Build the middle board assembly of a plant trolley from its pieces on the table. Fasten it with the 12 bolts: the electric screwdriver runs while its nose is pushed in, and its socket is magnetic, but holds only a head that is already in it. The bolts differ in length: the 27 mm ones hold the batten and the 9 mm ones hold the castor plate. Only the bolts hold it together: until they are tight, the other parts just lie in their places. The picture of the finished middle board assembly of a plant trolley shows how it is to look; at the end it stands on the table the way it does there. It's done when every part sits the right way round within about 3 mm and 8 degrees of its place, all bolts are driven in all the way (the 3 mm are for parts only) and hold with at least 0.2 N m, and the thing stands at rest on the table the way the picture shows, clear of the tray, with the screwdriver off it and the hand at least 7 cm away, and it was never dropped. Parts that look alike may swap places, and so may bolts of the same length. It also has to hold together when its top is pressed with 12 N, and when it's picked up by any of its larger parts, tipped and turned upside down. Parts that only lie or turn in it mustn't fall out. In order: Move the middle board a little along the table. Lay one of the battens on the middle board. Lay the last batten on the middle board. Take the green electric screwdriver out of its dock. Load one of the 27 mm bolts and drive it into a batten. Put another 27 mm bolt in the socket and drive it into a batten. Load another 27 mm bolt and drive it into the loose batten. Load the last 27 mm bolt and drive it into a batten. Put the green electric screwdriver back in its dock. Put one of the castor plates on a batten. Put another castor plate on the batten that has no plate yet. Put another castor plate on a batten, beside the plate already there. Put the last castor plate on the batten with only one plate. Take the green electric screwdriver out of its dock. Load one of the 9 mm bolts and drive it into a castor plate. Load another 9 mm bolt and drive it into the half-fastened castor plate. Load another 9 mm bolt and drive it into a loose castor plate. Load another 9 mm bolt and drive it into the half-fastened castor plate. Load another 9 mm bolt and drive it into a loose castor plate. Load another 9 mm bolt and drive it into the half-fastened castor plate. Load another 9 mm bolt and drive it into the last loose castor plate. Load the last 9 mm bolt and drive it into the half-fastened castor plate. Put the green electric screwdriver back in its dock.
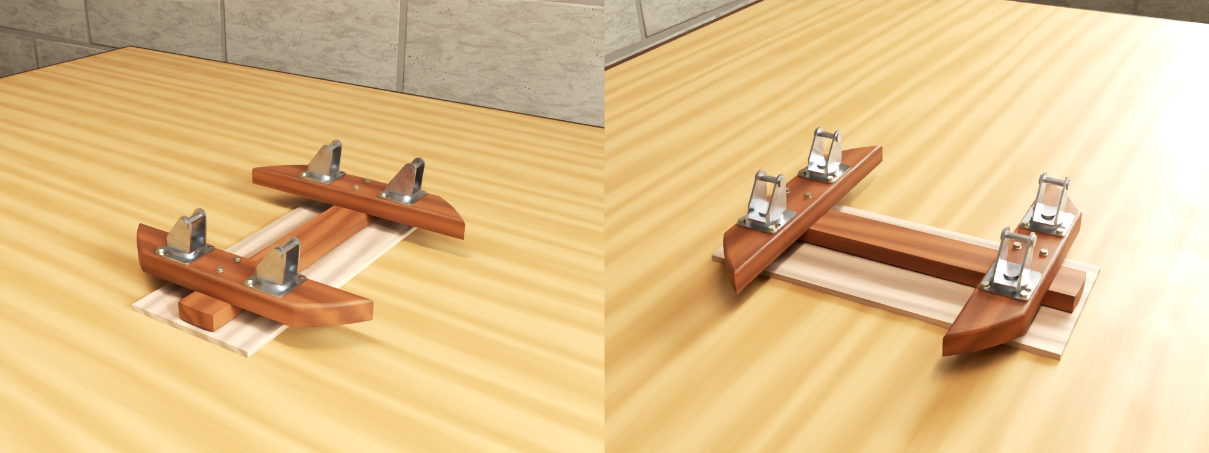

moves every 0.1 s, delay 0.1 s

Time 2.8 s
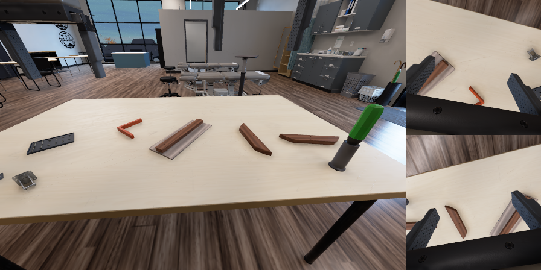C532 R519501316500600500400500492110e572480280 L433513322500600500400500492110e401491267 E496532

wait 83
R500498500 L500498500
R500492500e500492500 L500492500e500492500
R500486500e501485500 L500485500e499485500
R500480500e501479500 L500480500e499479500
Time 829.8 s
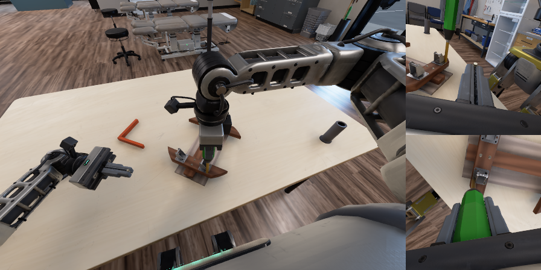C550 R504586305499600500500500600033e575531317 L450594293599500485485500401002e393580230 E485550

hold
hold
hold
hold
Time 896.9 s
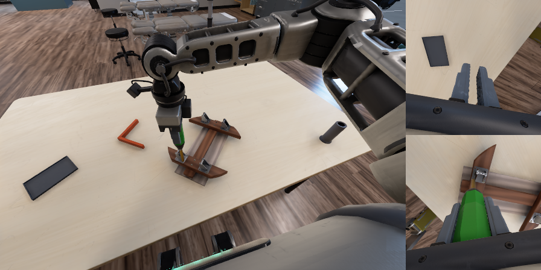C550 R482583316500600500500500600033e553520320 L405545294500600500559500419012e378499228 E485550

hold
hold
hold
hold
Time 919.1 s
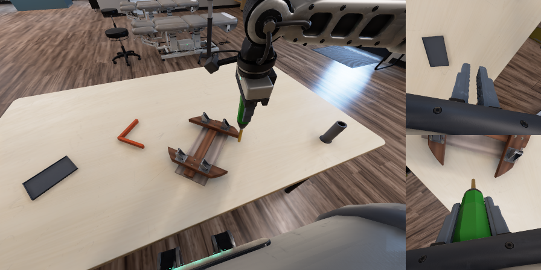C550 R531568324510599509496491600034e594515306 L405545294500600500559500419012e378499227 E485550

R550496513499500501500
R551496513499500501500
R551496513498500501500
R550496513
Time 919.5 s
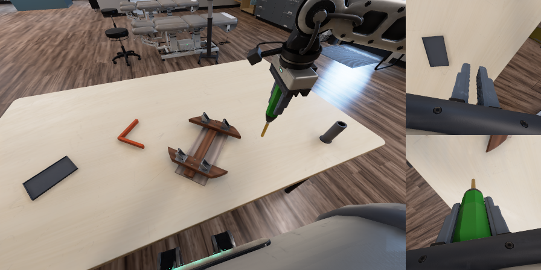C550 R556567330507599507495493600034e613521289 L405545294500600500559500419012e378499227 E485550

R551496513499500501500
R551496513499500501500
R551496512499500501500
R551495512499500501500
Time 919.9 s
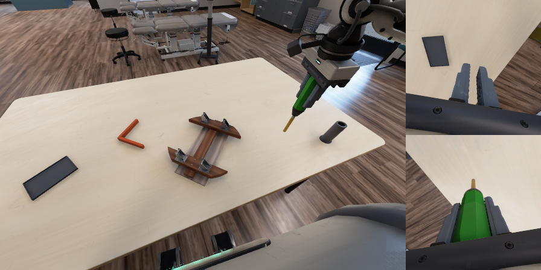C550 R578565336505600505495495600034e620525278 L405545294500600500559500419012e378499227 E485550

R551495513
R551496513499500500500
R551496513499500501500
R550496513499500501500
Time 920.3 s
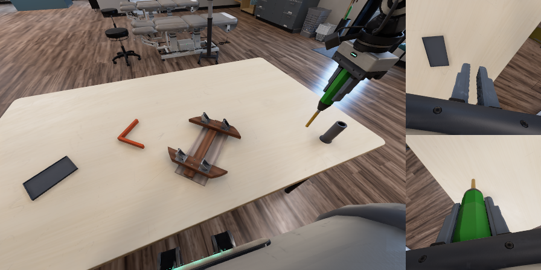C550 R598564341504600503496497600034e622527274 L405545294500600500559500419012e378499227 E485550

R550496512499500501500
R550496512499500501500
R549497512
R547498513499500500500
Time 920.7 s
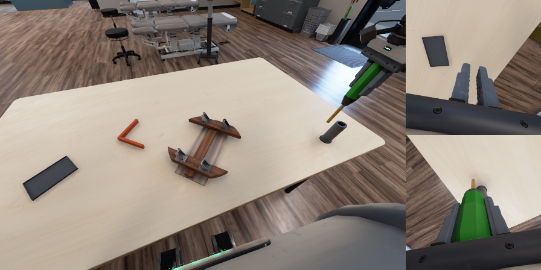C550 R620563346501600502496499600034e622527275 L405545294500600500559500419012e378499227 E485550

R541500511499500500500e492491516
R534503509499500500500
R523507507
R513511505
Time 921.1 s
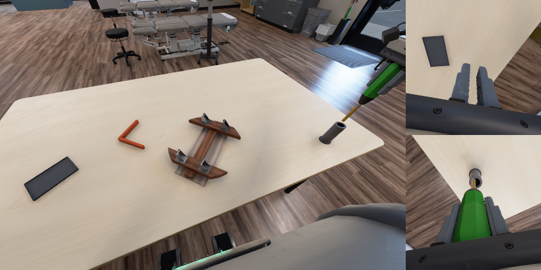C550 R637566350500600500496500600034e619525281 L405546294500600500559500419012e378499227 E485550

R505510503
R500507501
hold
hold
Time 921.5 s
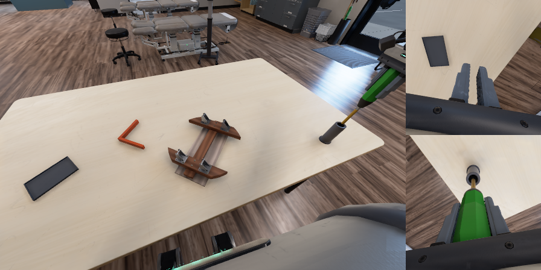C551 R639570351501600500496500600034e618526282 L405546294500600500559500419012e378499227 E485550

R500499500
hold
hold
hold
R499498500
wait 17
R500499500
R500500500
R500503500
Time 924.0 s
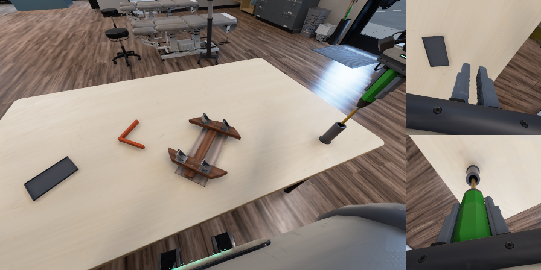C551 R639570351501600500496500600034e618526282 L405546294500600500559500419012e378499227 E485550

R500507499
R500512499
R499516499
R499520500
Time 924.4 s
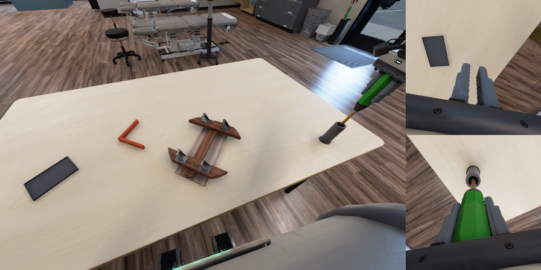C550 R639576351501600500496500600034e618527282 L405546294500600500559500419012e378499227 E485550

R500522500
R500522500
R500521499
R500520499
